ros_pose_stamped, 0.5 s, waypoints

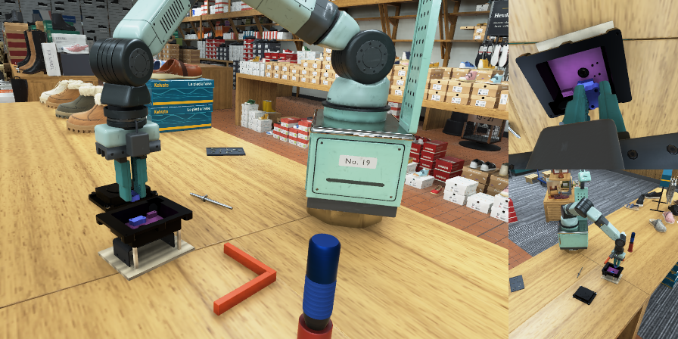R 400 329 139, 1 -1 -100, 59 81 -1, 16. Camera 81 870 389, 17 -93 -32, -98 -19 4
pose: {position: {x: 0.4002, y: 0.3289, z: 0.1386}, orientation: {x: 0.311, y: 0.950, z: -0.006, w: 0.005}}
gripper: {position: 0.0163}

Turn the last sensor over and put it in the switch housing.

pose: {position: {x: 0.4004, y: 0.3330, z: 0.1201}, orientation: {x: 0.304, y: 0.953, z: -0.003, w: 0.001}}
gripper: {position: 0.0134}
